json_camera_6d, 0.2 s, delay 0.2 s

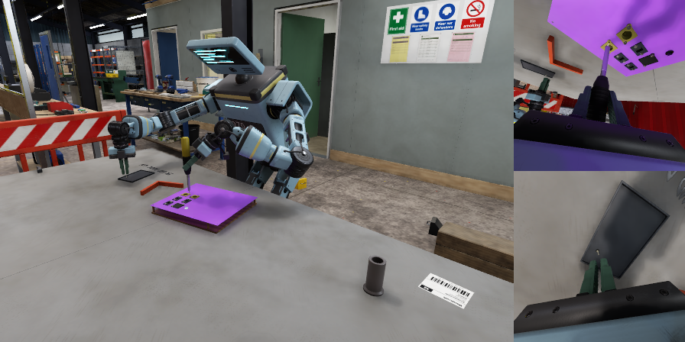R -632 2 1494, 0 95 32, 96 -9 25, 7. L -271 -21 1211, -72 66 21, 2 32 -95, 30. Base. Camera 523, 0 -95 -32
{"right": {"position": [-0.632, 0.002, 1.494], "rotation": [-0.267, -0.310, 0.913, 0.964, -0.091, 0.251], "gripper": 0.007}, "left": {"position": [-0.271, -0.021, 1.211], "rotation": [0.693, 0.677, 0.249, 0.025, 0.323, -0.946], "gripper": 0.030}, "base": [0.000, 0.000, 0.000]}

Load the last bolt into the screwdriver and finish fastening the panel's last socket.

{"right": {"position": [-0.632, 0.002, 1.495], "rotation": [-0.267, -0.310, 0.913, 0.964, -0.090, 0.251], "gripper": 0.008}, "left": {"position": [-0.269, -0.014, 1.213], "rotation": [0.692, 0.678, 0.249, 0.024, 0.323, -0.946], "gripper": 0.000}, "base": [0.000, 0.000, 0.000]}
